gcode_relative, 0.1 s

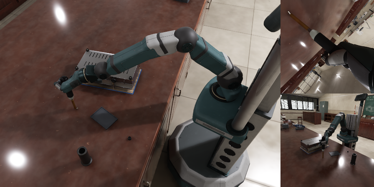R 716 459 177, 98 -1 -21, -3 99 -17, 0, tips 36 65 101, 20 36 72, 5 35 70. Base. Camera 13 847 944, 34 -53 -78, -84 -53 -1

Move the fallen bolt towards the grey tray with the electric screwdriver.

G4 P0
